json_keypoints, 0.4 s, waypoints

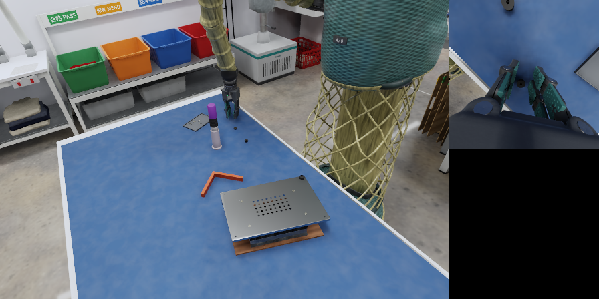R 427 -429 26, 3 2 -100, 53 -85 0, 30. Base. Camera 1188 669 831, -42 -67 -61, -80 59 -9
{"arm": {"points": [423.8, -431.3, 145.6, 414.0, -407.8, 25.7, 440.3, -450.2, 25.6]}, "base": [0.0, 0.0, 0.000]}

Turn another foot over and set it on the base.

{"arm": {"points": [424.0, -431.5, 141.3, 414.1, -408.1, 21.4, 440.5, -450.5, 21.3]}, "base": [0.1, 0.0, 0.000]}
